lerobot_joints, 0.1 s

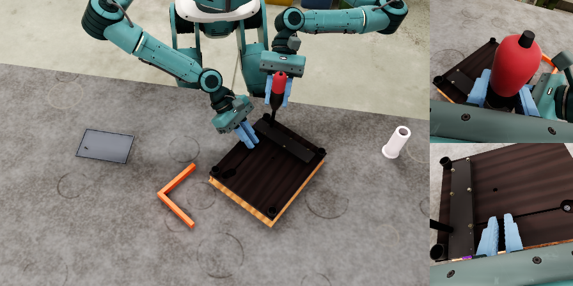R joints 105 22 -122 100 -129 26 66, 545 26 826, 52 51 -68, 70 -71 0, 11. L joints 81 43 -77 128 -146 75 69, 510 83 952, 83 -25 -51, -29 -96 -1, 34. Torso joints 265. Base. Camera 1181 -144 1830, -54 6 -84, 10 100 0
{"right_j1.pos": 104.9, "right_j2.pos": 21.6, "right_j3.pos": -122.5, "right_j4.pos": 100.2, "right_j5.pos": -129.2, "right_j6.pos": 26.4, "right_j7.pos": 65.6, "right_grip.pos": 10, "left_j1.pos": 81.4, "left_j2.pos": 43.2, "left_j3.pos": -77.2, "left_j4.pos": 127.9, "left_j5.pos": -146.4, "left_j6.pos": 75.1, "left_j7.pos": 69.4, "left_grip.pos": 31, "t1.pos": 265.5, "forward.pos": 0.0, "left.pos": 0.0, "turn_left.pos": 0.0}

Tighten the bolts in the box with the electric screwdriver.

{"right_j1.pos": 104.7, "right_j2.pos": 21.1, "right_j3.pos": -123.0, "right_j4.pos": 99.7, "right_j5.pos": -128.7, "right_j6.pos": 26.4, "right_j7.pos": 65.3, "right_grip.pos": 10, "left_j1.pos": 81.7, "left_j2.pos": 43.2, "left_j3.pos": -76.9, "left_j4.pos": 127.8, "left_j5.pos": -145.6, "left_j6.pos": 75.2, "left_j7.pos": 69.2, "left_grip.pos": 9, "t1.pos": 264.9, "forward.pos": -0.1, "left.pos": 0.0, "turn_left.pos": 0.0}
